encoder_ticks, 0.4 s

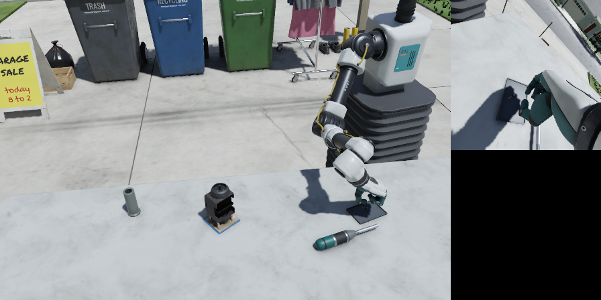R joints 33 33 83 70 -107 -75, 487 -347 807, 0 0 -100, 10 99 0, 4, tips 17 33 107, 18 61 108, 7 43 74, -10 40 66, -21 39 59. Torso joints 288. Base. Camera 1325 -998 1750, -80 16 -58, 24 97 -6
2427,2427,2992,2846,831,1197,4,17,33,107,18,61,108,7,43,74,-10,40,66,-21,39,59,288,0,0,2048

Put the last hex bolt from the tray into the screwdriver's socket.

2434,2414,2965,2830,824,1160,4,17,33,107,18,61,108,6,43,74,-10,41,66,-21,39,59,288,0,0,2048
